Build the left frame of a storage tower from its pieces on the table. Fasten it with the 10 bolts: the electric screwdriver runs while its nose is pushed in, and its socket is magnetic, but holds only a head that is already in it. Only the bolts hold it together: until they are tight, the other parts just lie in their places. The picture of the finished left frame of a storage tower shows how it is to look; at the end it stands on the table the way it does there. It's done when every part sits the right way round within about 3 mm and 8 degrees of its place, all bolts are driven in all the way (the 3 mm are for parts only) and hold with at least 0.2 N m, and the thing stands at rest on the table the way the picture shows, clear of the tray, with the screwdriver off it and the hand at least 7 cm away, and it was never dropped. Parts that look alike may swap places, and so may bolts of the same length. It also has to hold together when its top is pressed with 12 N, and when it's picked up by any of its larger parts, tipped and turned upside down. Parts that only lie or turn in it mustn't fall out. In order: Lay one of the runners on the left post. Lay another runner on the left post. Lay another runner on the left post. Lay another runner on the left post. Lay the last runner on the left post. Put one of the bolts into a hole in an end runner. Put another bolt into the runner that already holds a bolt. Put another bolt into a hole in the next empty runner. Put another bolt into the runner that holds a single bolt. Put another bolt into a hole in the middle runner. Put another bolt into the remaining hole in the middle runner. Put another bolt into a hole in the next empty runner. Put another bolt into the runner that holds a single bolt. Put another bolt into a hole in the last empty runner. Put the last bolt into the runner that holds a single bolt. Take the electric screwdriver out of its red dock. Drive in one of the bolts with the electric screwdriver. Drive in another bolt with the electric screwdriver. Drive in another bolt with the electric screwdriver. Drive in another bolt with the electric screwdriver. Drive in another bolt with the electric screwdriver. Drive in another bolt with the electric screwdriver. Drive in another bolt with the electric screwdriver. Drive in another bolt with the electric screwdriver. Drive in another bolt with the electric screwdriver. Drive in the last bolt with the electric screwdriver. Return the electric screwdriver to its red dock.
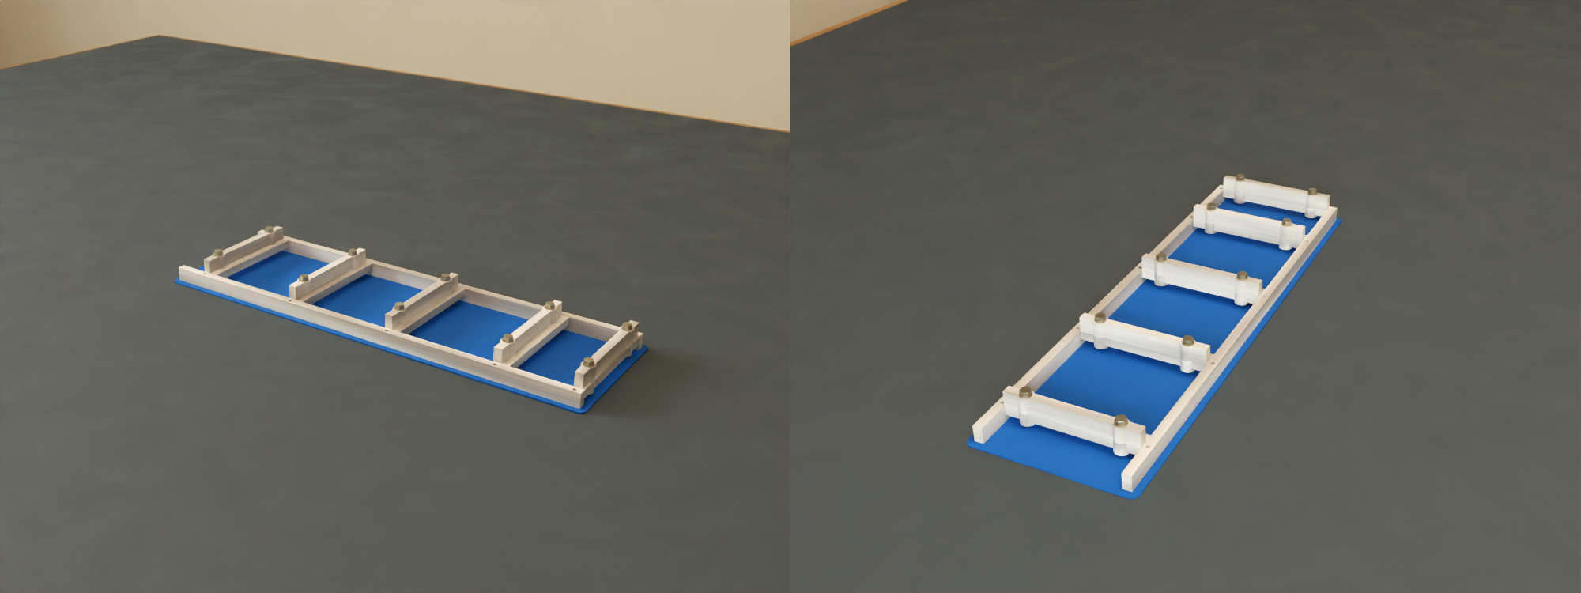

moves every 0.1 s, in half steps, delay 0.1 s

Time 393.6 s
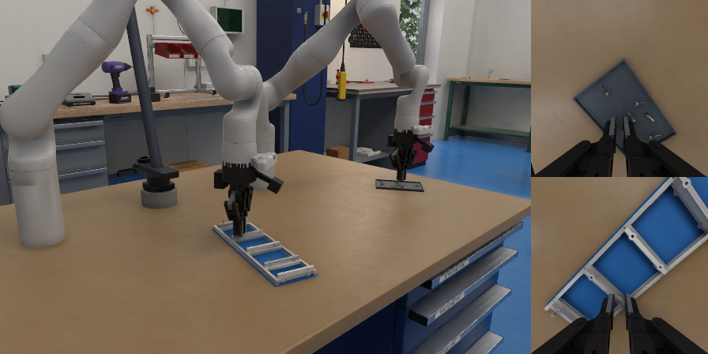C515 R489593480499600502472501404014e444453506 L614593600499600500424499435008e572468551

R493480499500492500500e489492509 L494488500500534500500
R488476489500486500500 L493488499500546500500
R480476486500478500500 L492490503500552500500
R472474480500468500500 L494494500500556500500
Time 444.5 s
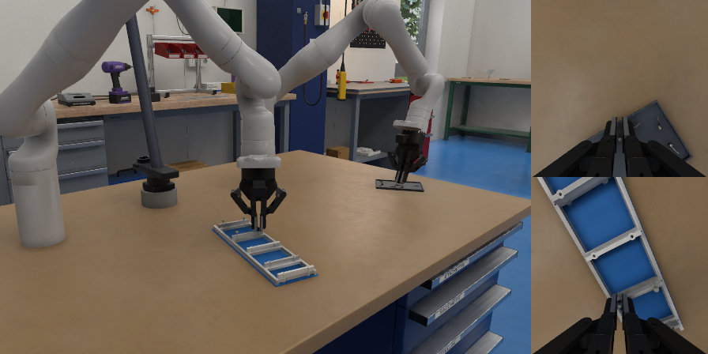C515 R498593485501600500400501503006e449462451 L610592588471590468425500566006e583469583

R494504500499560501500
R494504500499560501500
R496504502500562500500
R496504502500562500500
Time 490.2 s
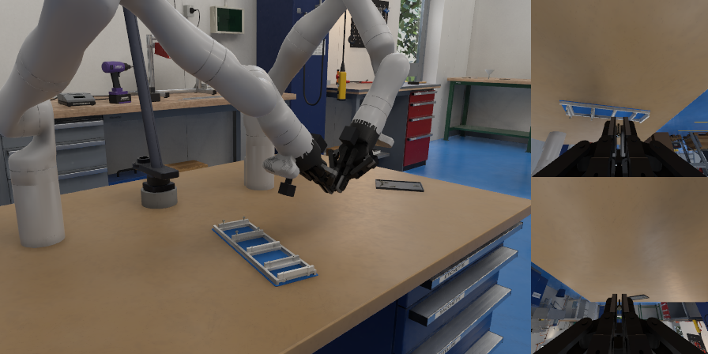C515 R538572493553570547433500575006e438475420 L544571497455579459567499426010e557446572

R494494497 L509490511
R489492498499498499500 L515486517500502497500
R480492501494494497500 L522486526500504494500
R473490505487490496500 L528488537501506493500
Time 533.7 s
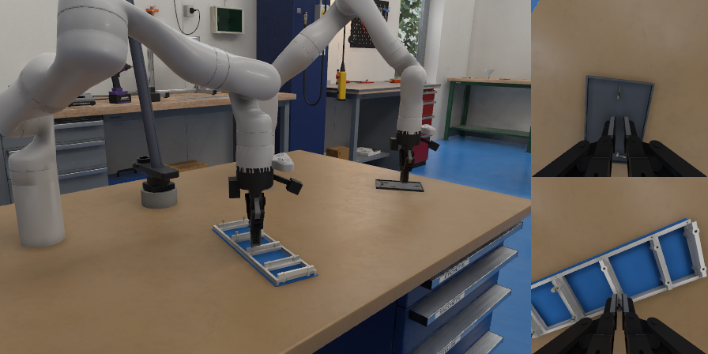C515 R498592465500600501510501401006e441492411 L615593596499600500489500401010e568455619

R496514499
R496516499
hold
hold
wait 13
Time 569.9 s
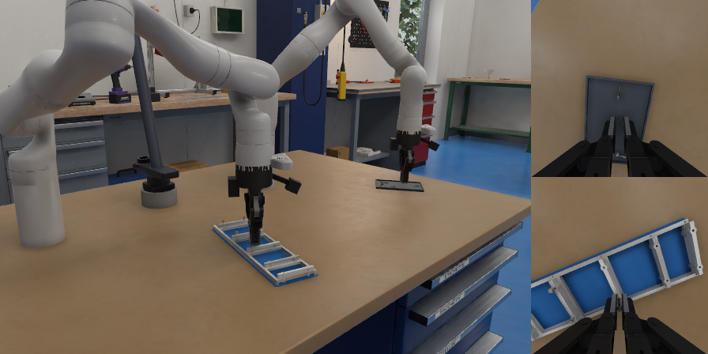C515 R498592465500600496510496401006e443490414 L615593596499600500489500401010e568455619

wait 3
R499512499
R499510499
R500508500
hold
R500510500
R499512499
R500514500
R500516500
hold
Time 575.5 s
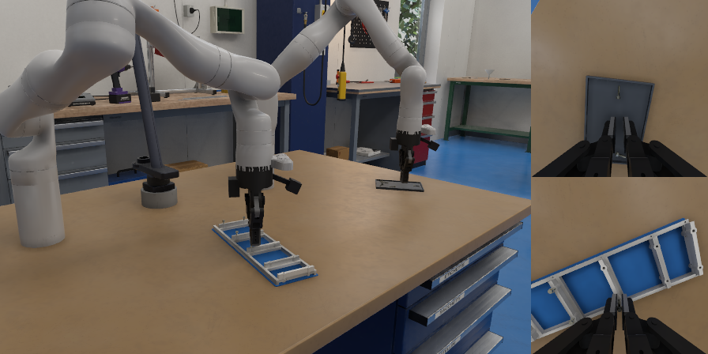C515 R498592465500600495510495401006e443490414 L615593596499600500489500401010e568455619

hold
R499510499
R499508499
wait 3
R499510499e503512497
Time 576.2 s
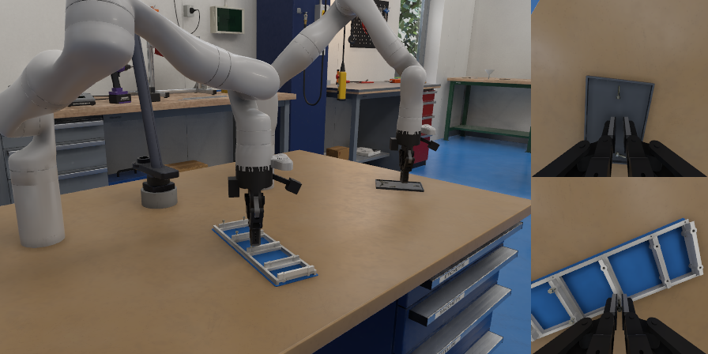C515 R498592465500600496510496401006e443490414 L615593596499600500489500401010e568455619

R499512499
R499514499
hold
hold
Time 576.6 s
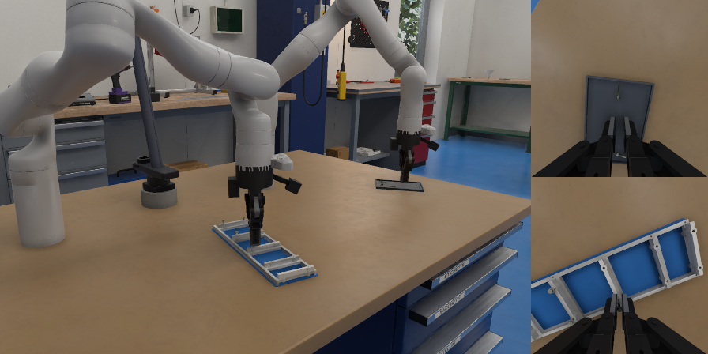C515 R498592465500600496510496401006e443491414 L615593596499600500489500401010e568455619

hold
hold
hold
hold
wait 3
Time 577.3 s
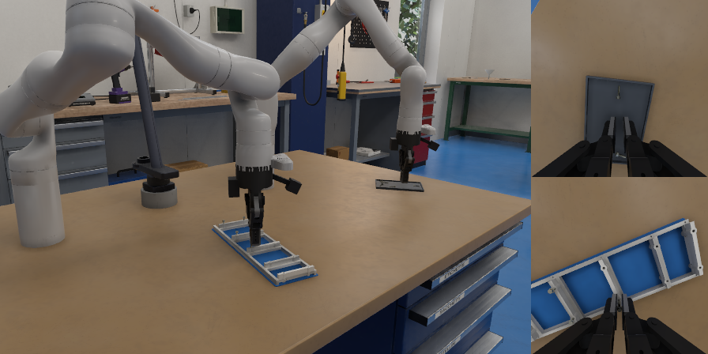C515 R498592465500600496510496401006e443491414 L615593596499600500489500401010e568455619

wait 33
R499510499
R499508499
hold
hold
R499510499
R499512499
R499514499
hold
hold
hold
hold
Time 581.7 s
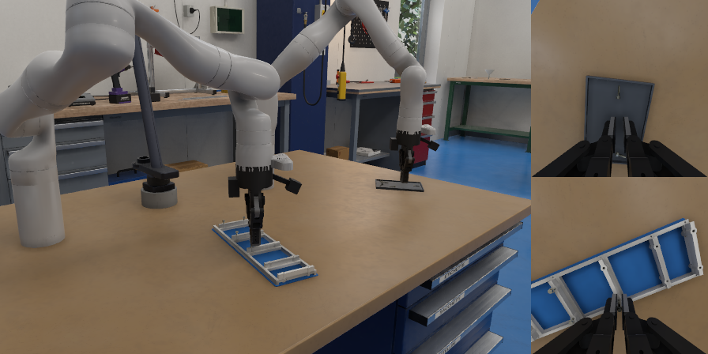C515 R498592465500600496510496401006e443491414 L615593596499600500489500401010e568455619

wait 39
R499512499
R499510499
R499508499
hold
R499510499
R499512499
R499514499
R499516499
hold
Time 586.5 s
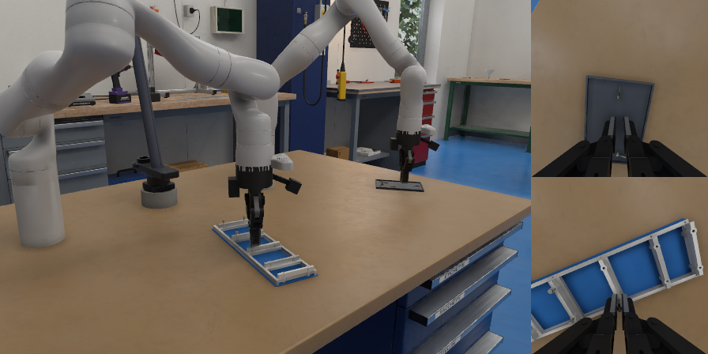C515 R498592465500600496510496401006e443491414 L615593596499600500489500401010e568455619

hold
hold
hold
hold
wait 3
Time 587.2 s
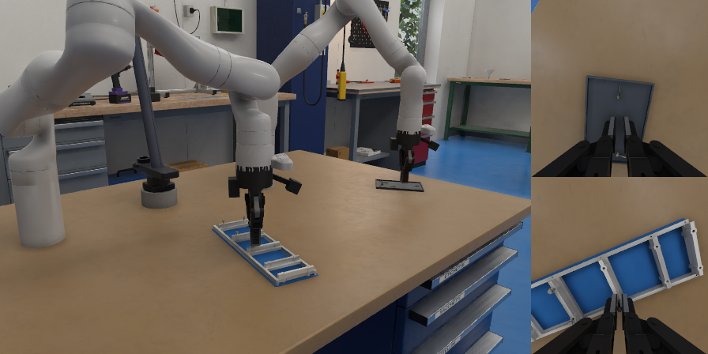C515 R498592465500600495510495401006e443491414 L615593596499600500489500401010e568455619

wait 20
R499516499500500500500
hold
hold
hold
hold
hold
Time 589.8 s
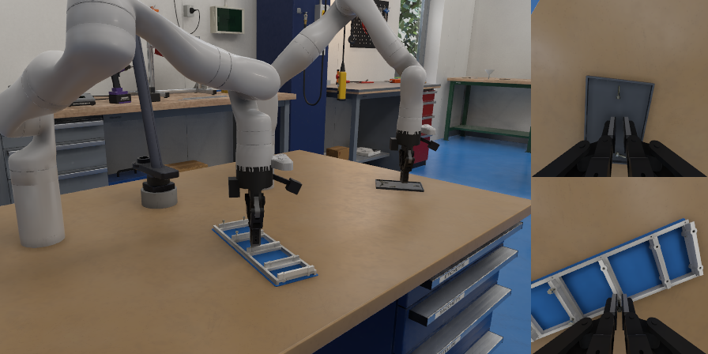C515 R498592465500600495510495401006e444491414 L615593596499600500489500401010e568455619

hold
hold
hold
hold
hold
hold
hold
hold
hold
hold
R499512499
R499508499
hold
R499506499
R499508499
R499510499
R499512499
R499514499
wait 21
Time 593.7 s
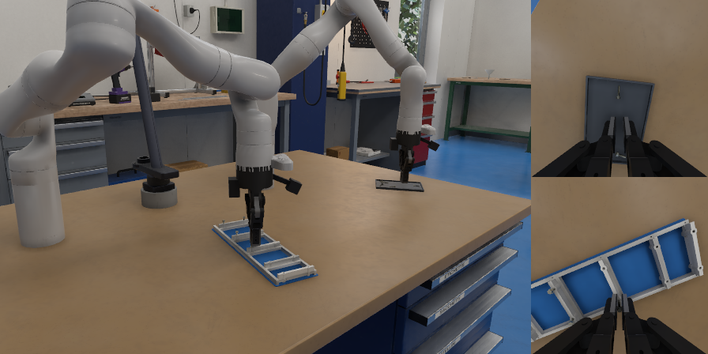C515 R498592465500600495510495401006e443490414 L615593596499600500489500401010e568455619

hold
hold
hold
hold
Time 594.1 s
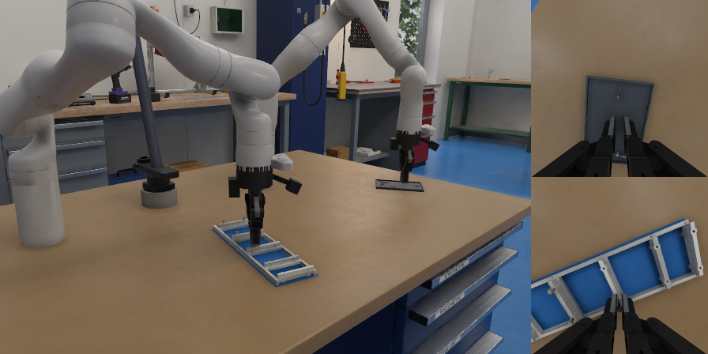C515 R498592465500600495510495401006e443490414 L615593596499600500489500401010e568455619

hold
hold
hold
hold
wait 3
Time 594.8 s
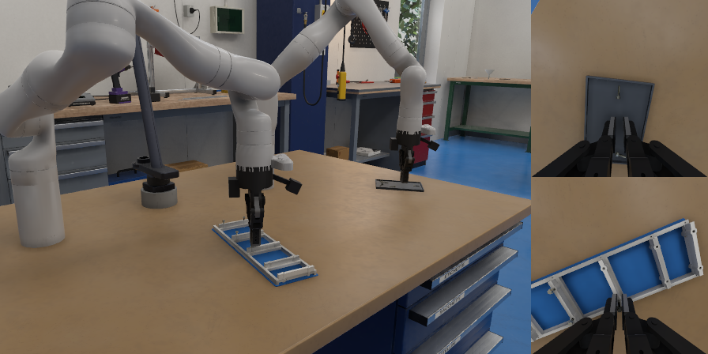C515 R498592465500600495510495401006e443490414 L615593596499600500489500401010e568455619

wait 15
R499512499
R499510499
R499506499
R499504499
R499502499
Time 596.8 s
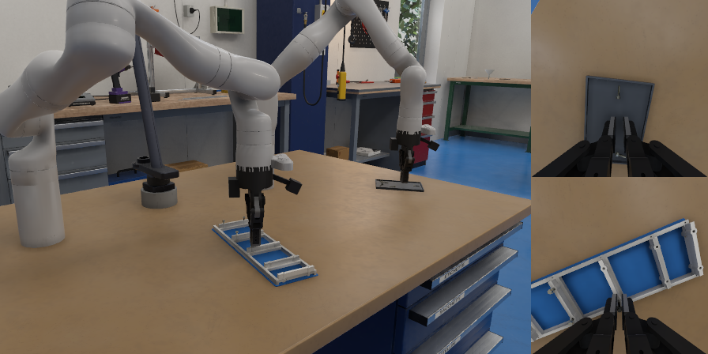C515 R498592465500600495510495401006e443490414 L615593596499600500489500401010e568455619

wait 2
R497504500
R497506500
R499508499
R499510499
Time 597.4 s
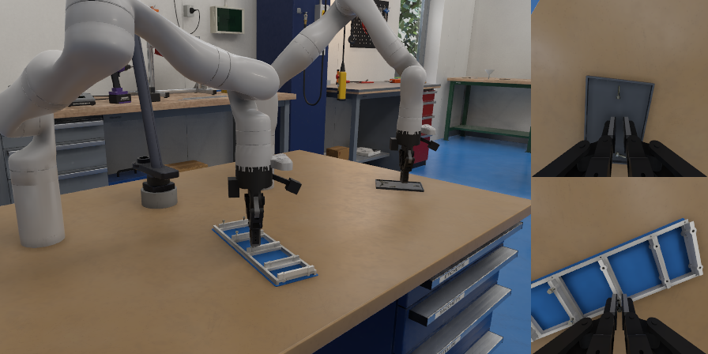C515 R498592465501600495510495401006e443490414 L615593596499600500489500401010e568455619

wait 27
R499508499
R499504499
R497500500
R497492500
R500484497
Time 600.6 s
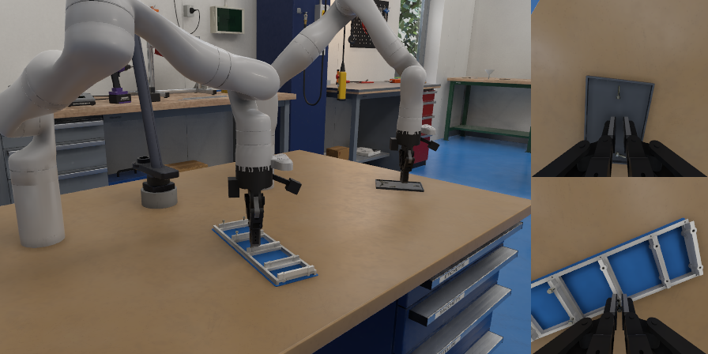C515 R498592465500600496510495401006e443490414 L615593596499600500489500401010e568455619

R507482493e494498497
R510490487
R509498484
R508498486
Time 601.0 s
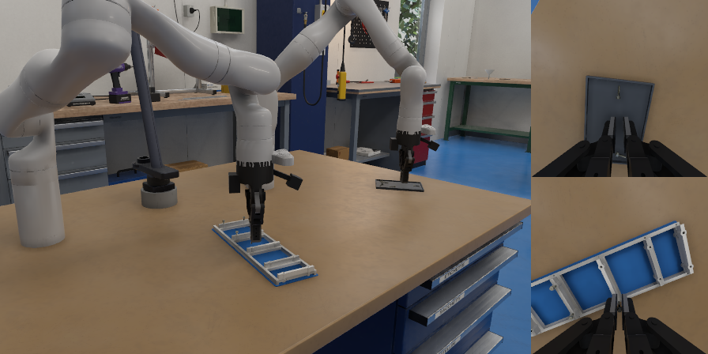C515 R498589463500600495510495401006e442490413 L615593596499600500489500401010e568455619

R505500491
hold
hold
hold
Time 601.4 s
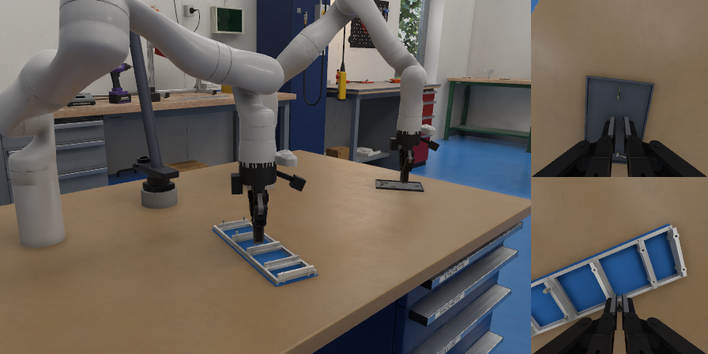C515 R500589461500600496510496401006e442490413 L615593596499600500489500401010e568455619

hold
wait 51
R496500507
R492500514
R492502517
